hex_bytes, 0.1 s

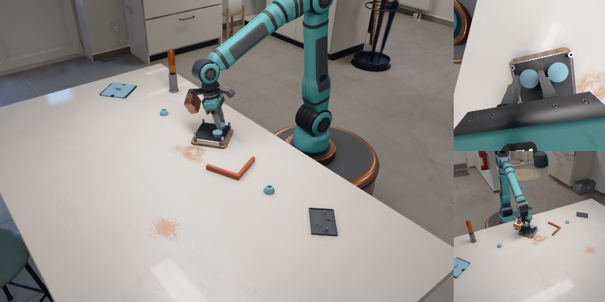R -24 879 1472, 24 97 -6, -24 0 -97, 37. Base. Camera 1691, 0 57 82, 100 0 0

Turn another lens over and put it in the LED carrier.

7F67FB80D800800800B73800800800
